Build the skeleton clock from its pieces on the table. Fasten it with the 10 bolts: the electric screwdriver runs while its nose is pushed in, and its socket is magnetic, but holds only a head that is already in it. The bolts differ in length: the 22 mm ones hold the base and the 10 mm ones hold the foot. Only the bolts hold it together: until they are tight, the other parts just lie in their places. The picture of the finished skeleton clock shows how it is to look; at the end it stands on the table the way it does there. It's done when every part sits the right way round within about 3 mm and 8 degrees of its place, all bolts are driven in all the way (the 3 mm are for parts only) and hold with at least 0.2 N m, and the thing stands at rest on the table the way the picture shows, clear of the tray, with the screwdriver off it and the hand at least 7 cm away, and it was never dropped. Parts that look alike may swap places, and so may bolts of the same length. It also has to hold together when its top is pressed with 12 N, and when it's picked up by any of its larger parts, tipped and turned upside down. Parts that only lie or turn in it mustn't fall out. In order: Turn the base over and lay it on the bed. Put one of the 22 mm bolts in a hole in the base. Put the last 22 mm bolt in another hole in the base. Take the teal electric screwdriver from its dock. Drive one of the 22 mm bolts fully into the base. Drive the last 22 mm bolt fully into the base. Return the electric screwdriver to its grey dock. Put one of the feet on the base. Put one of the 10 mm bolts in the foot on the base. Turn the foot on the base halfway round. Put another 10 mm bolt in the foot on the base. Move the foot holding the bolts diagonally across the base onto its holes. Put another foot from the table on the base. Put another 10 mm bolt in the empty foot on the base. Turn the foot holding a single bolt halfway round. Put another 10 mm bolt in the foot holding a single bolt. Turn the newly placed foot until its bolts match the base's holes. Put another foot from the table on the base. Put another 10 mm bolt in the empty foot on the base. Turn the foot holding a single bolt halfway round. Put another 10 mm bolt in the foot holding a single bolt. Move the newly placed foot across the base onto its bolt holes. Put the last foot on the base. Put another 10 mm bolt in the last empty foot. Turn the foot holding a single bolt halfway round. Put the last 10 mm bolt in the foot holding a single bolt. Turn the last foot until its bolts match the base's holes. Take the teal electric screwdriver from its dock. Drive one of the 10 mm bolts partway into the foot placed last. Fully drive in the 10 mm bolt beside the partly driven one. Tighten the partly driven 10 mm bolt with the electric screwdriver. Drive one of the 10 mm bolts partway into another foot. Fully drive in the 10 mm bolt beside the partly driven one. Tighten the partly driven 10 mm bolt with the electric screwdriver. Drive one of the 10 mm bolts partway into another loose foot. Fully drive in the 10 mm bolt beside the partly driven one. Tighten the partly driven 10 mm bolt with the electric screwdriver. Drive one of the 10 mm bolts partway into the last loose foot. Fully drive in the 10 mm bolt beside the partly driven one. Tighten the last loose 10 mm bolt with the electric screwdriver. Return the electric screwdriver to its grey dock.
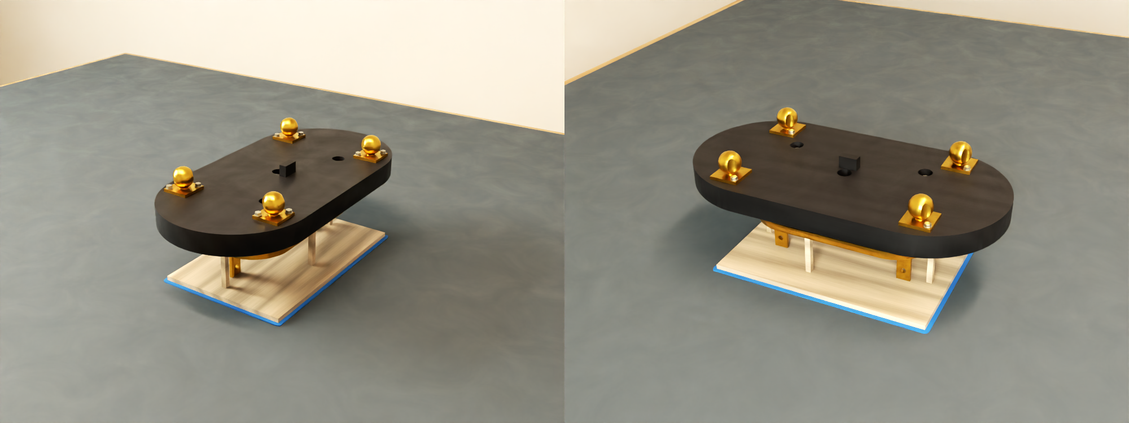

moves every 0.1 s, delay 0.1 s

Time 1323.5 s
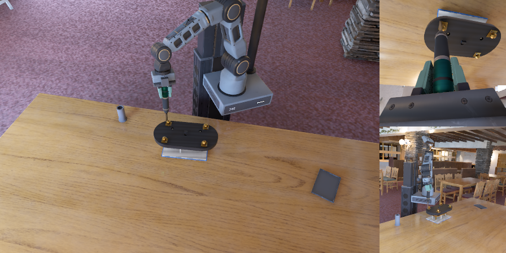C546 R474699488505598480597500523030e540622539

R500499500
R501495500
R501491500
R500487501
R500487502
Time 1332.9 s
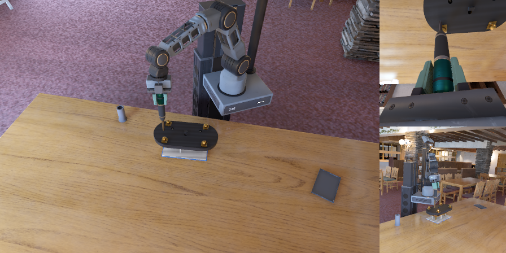C546 R471691465501598481600499500030e535626530

R499504495
hold
hold
hold
hold
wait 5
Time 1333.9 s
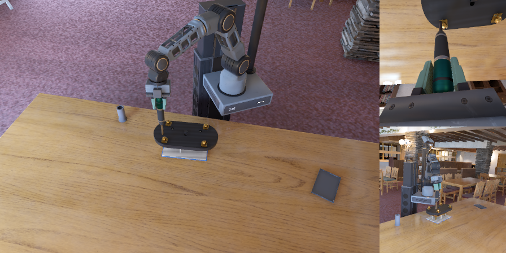C546 R470692462500598481600499497030e533628527

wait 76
R501499500500502500500
R501499500500505500500
R500498500500509500500
R500498501499515500500
R500499501499519501500
R501499500500520501500
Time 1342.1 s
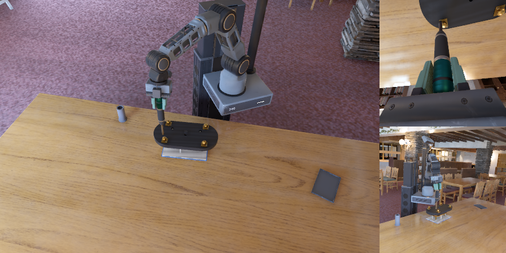C546 R470692462497598480598499483030e534627528

R501498500500517500500
R500498500500511500500
R500499501500506500500
R500499500
hold
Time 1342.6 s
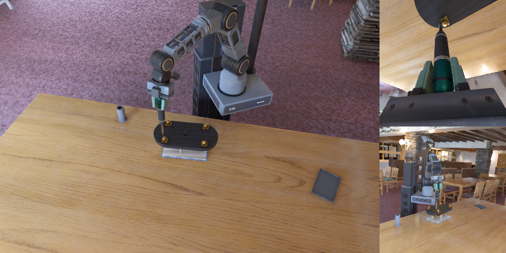C546 R471692462492598481591500458030e536627528

hold
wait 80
R500500499
R500503498
R500506497
R500508498
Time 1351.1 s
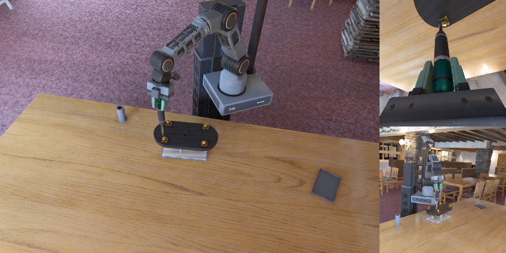C546 R470693462492598481590500457030e535627528

R501508500
R501506500
R500502500
R500500500
R499500500
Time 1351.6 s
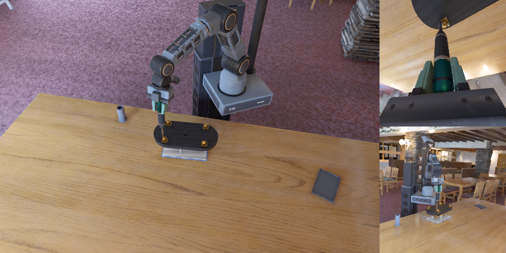C546 R470697461492598482590500457030e535627527

R499500500
hold
hold
hold
hold
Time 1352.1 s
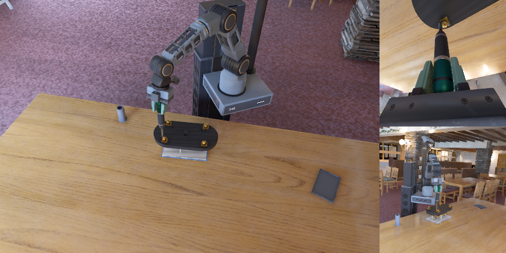C546 R470697461492598481590500457030e534628527

hold
hold
hold
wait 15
R500500501
R500502501
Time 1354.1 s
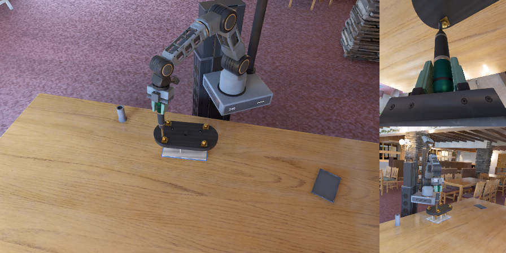C546 R470697461492598481590500457030e534628527

R500503500
R500504500
R500505500
hold
R500504500
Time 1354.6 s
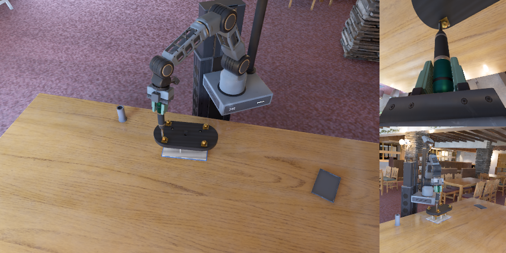C546 R470698461492598481590500457030e534627527

hold
hold
hold
hold
hold
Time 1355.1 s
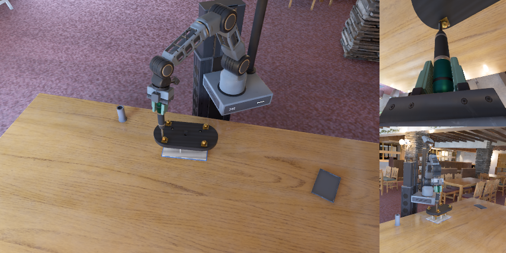C546 R470698461492598481590500457030e534628527

hold
hold
hold
hold
hold
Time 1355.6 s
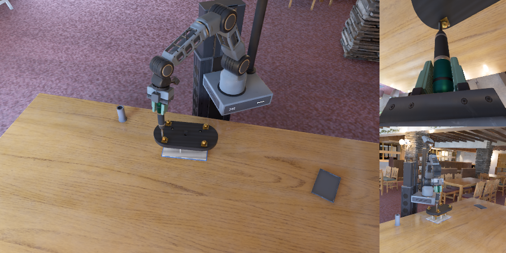C546 R470698461492598481590500457030e534628527

hold
hold
hold
hold
hold
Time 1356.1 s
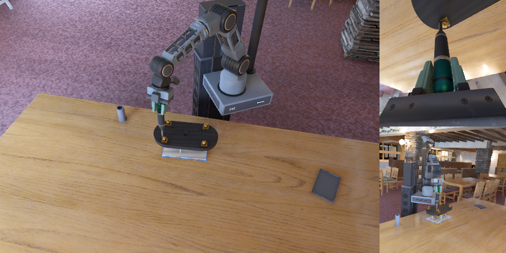C546 R470698461492598481590500457030e534628527

hold
hold
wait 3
R500501500
R500498500
R500493500
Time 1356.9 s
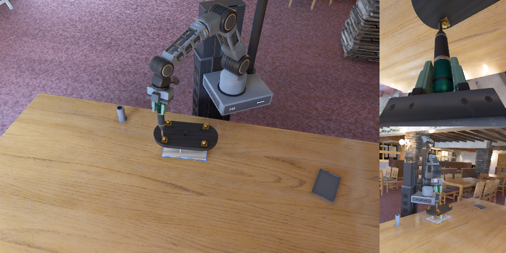C546 R470698461492598481590500457030e534628527

R500487500
R501484502
R501489504
R501494504
hold
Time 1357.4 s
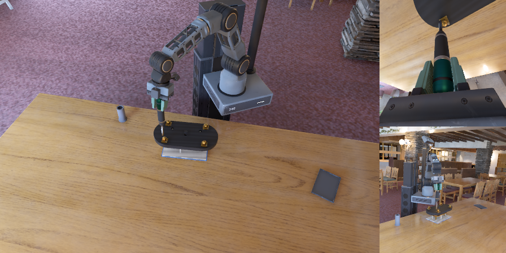C546 R470693462492598482590500457030e535627528

hold
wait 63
R500498500
R500495500
R501493499500496500500
R504495495500486500500
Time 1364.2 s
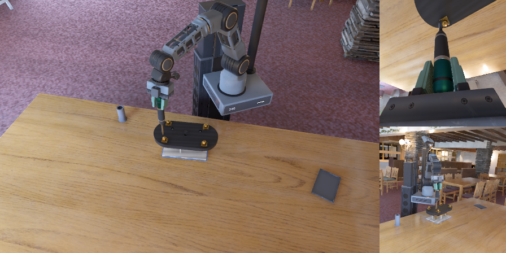C546 R470692462492598482590500457030e536626528

R506498492500478500500
R506499491500473500500
R506499492500472500500
R507500492500473500500
R506501493500478500500
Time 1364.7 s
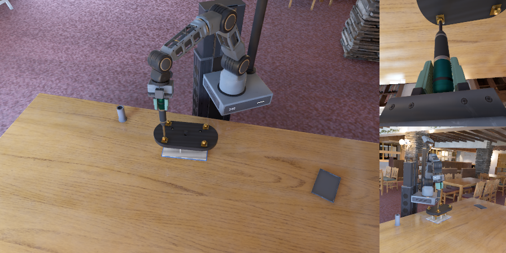C546 R473691459500598480600500497030e534628526

R503503497500488500500
R501504500
hold
R500499500500500500500
R500499500
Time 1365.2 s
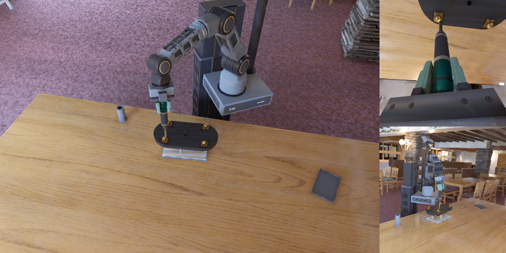C546 R475692457504598480598500518030e533629525

hold
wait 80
R501500498
R501502495
R501506495
R501509498
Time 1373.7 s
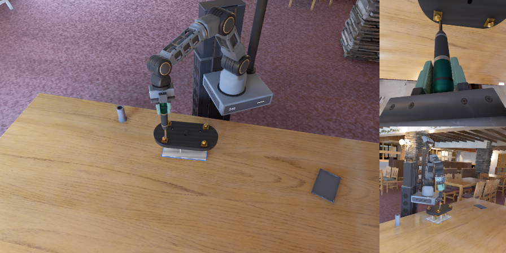C546 R475693455504598480598500518030e533629524

R500508500
R500504500
R500502500
hold
R500500501
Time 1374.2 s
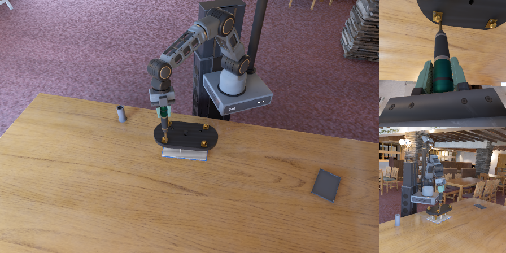C546 R475697455504598480598500518030e532630523

hold
R500499501
hold
hold
hold
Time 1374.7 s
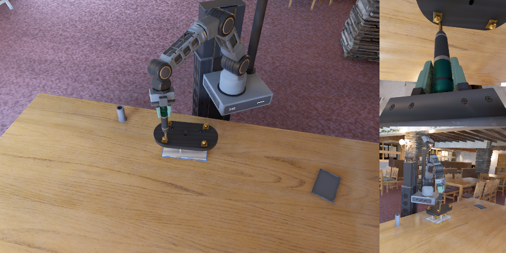C546 R475697455504598480598499518030e532630523

hold
hold
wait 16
R501501500
R501503500
R500505500
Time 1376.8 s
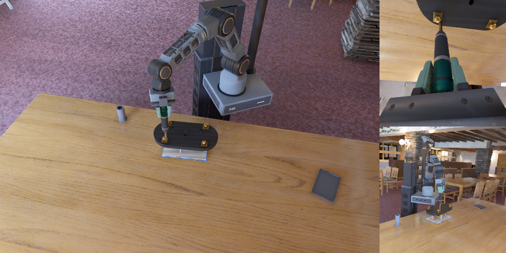C546 R475697455504598480598500518030e532630523

R500506500
hold
hold
hold
R500504500
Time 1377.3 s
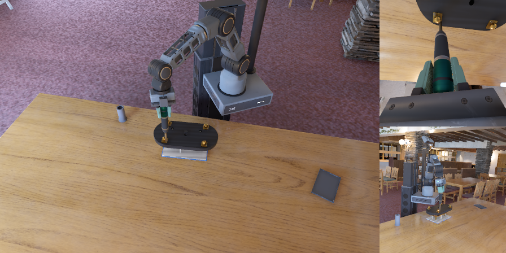C546 R475698455504598480598500518030e532630523

R500505500
hold
hold
hold
R500505500
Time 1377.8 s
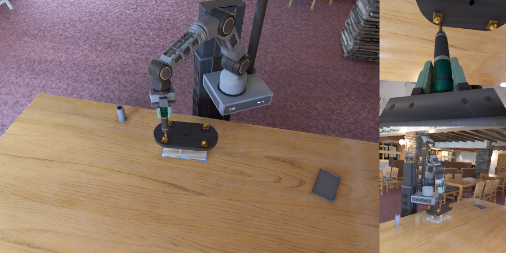C546 R475698455504598480598500518030e532630523

hold
hold
hold
R500505500
hold
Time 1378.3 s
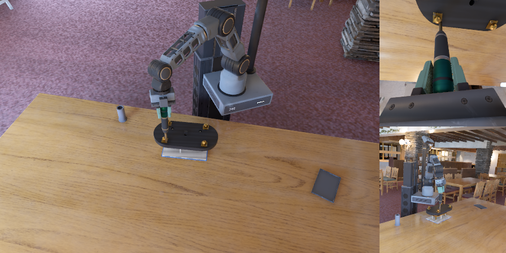C546 R475698455504598480598500518030e532630523

hold
R500505500
hold
hold
R500505500
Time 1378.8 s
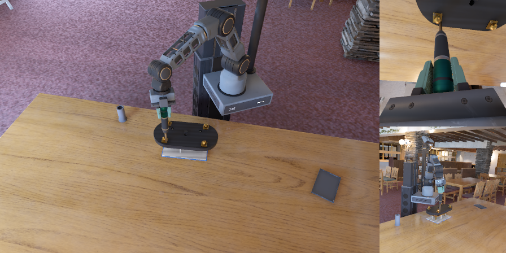C546 R475698455504598480598500518030e532630523

hold
R500506500
hold
hold
hold
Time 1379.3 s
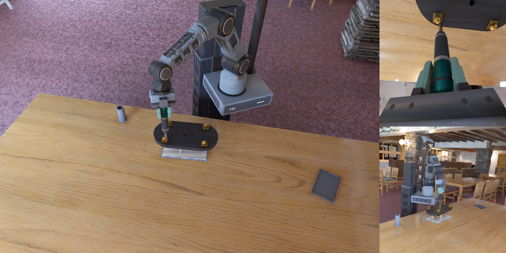C546 R475699455504598480598500518030e532630523

hold
hold
hold
hold
R500505500
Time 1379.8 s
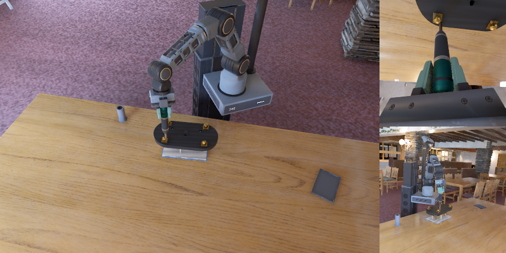C546 R475699455504598480598500518030e532630523

hold
R500506500
hold
R500505500
hold
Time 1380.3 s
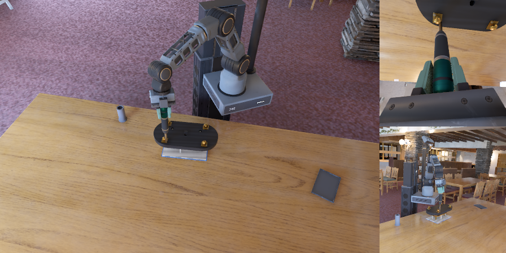C546 R475699455504598480598500518030e532630523

hold
hold
hold
R500505500
hold
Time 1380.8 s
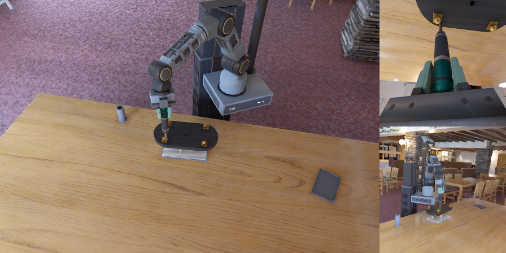C546 R475699455504598480598500519030e532630523

hold
hold
R500506500
hold
R500505500
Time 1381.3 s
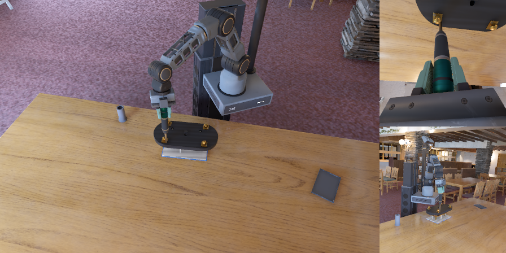C546 R475699455504598480598500518030e532630523

hold
hold
hold
hold
hold
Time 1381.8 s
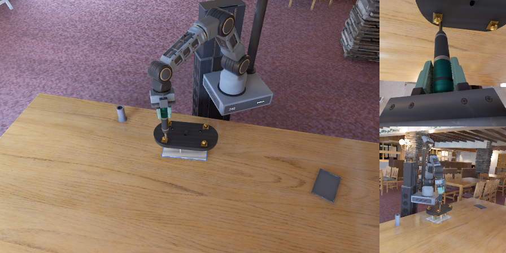C546 R475699455504598480598500518030e532630523

hold
hold
hold
hold
hold
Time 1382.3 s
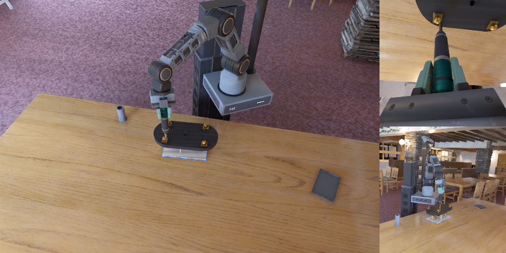C546 R475699455504598480598500518030e532630523

hold
hold
hold
R500503500
R500500500
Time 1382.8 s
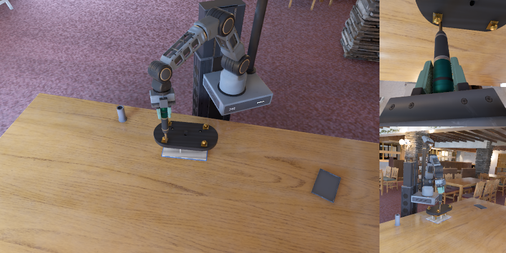C546 R475699455504598480598500518030e532630523

R500497500
R500493500
R500489500
R500485501
R500489503
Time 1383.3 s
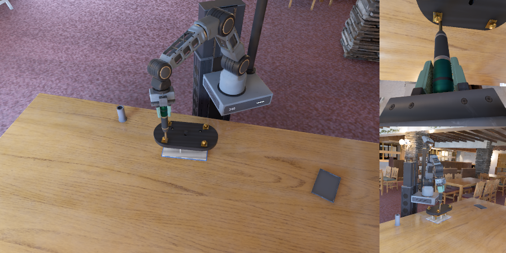C546 R475696455504598480598499518030e532630524

R499493504
R499496503
hold
hold
hold
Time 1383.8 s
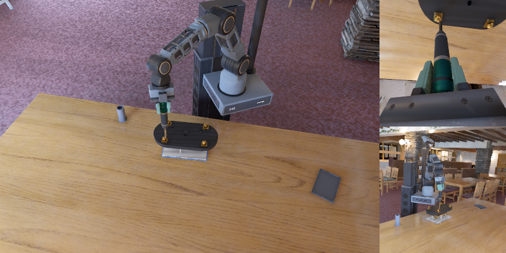C546 R475693456504598480598500518030e533629525

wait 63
R501498501
R501495501
R499493502500497500500
R495494506500490500500
R491496510500483500500
R490498513500480500500
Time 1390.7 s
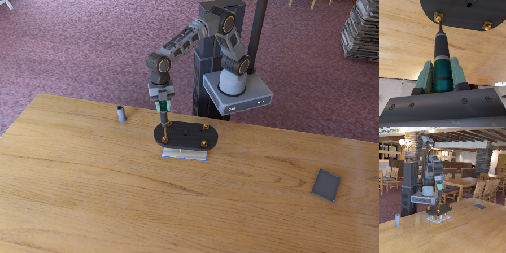C546 R474691458505598481597500525030e532629525

R491501512500483500500
R495503506500491500500
R498504502500497500500
R500502500500499500500
hold
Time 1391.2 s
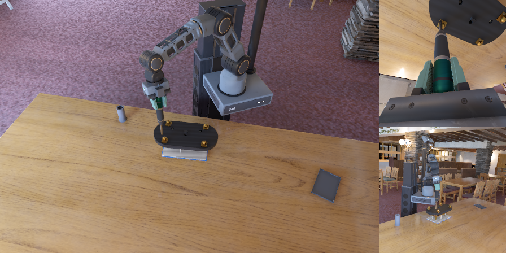C546 R470692462510598483588499548030e529630525

hold
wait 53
R501500499
R503503497
R503507497
R501510498
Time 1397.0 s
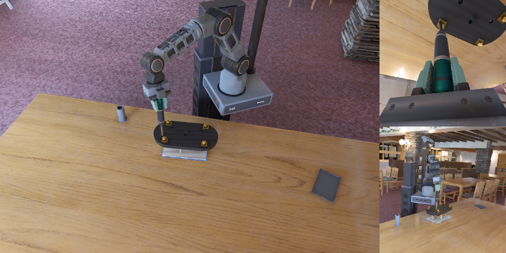C546 R471694461510598483588499548030e529630525

R500508499
R500505500
R500502501
R500501501
R500501500
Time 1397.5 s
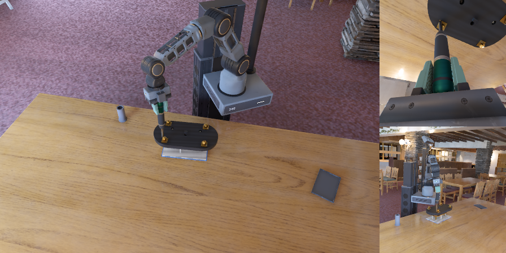C546 R471697461510598483588500548030e529631524

hold
hold
hold
hold
hold
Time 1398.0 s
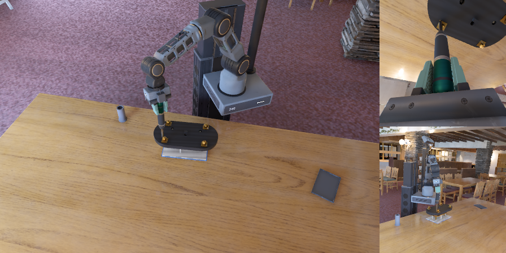C546 R471697461510598483588500548030e529631524

hold
hold
hold
hold
hold
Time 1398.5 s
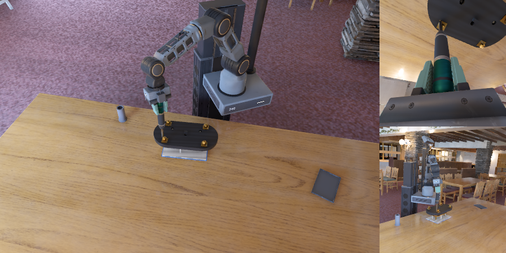C546 R471697461510598483588500548030e529631524

hold
hold
hold
hold
hold
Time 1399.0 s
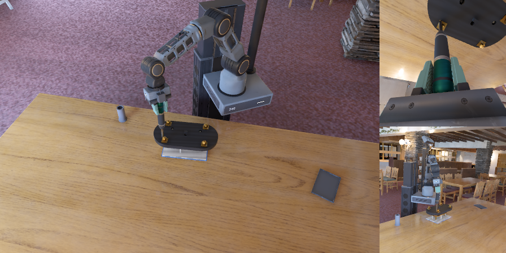C546 R471697461510598483588500548030e529631524

hold
hold
hold
hold
hold
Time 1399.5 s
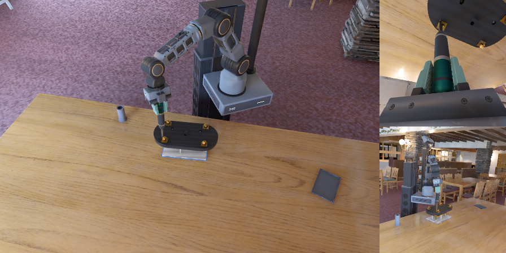C546 R471697461510598483588500548030e529631524

hold
hold
R500501500
R500503500
R501504500
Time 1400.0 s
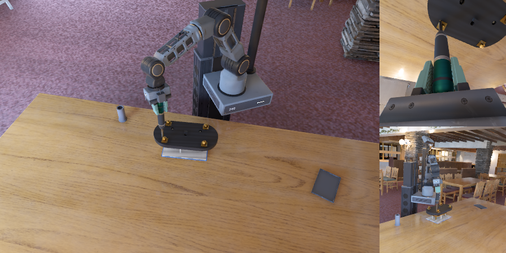C546 R471697461510598482588500548030e529631524

hold
R500503500
R500504500
hold
R500504500
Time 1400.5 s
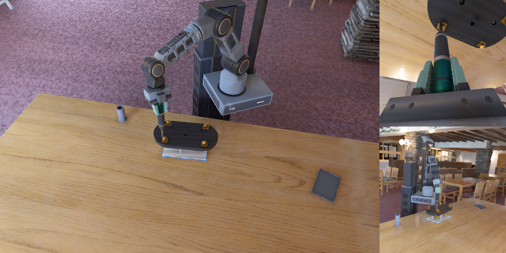C546 R471698461510598482588500548030e529631524

hold
R500504500
hold
R501505500
hold
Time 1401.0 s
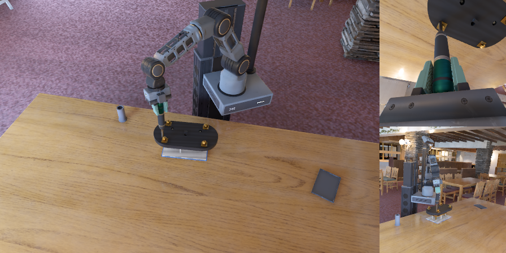C546 R471698461510598482588500548030e529631524

R500504500
hold
hold
R500505500
hold
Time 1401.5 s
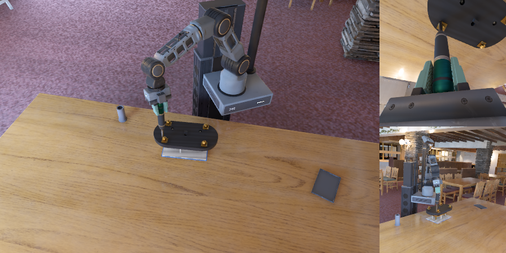C546 R471698461510598482588500548030e529631524

hold
hold
hold
R501505500
hold
